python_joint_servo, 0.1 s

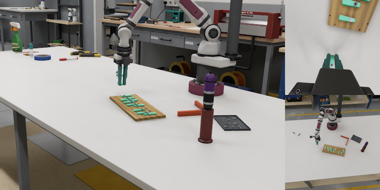R joints 33 40 105 -19 39 -113, 332 -243 807, -2 -9 -100, 97 -23 0, 13. Camera 1346 1030 1213, -64 -71 -27, -75 66 2
arm.servo_j([0.581, 0.699, 1.824, -0.327, 0.684, -1.971])
arm.gripper.move(0.013)

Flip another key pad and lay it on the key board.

arm.servo_j([0.489, 0.621, 1.888, -0.315, 0.685, -2.143])
arm.gripper.move(0.009)
